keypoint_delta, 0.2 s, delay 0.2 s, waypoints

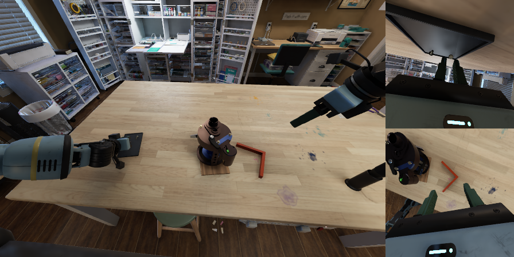R 326 245 290, -19 93 32, 86 0 51, 64. L -338 488 420, -11 57 81, -99 1 -14, 16. Base. Head 4 45. Camera 517, 0 70 71, 100 0 0

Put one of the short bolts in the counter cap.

R500500500498500499498501500 L498507510501501500501501500 B500500500 E500500
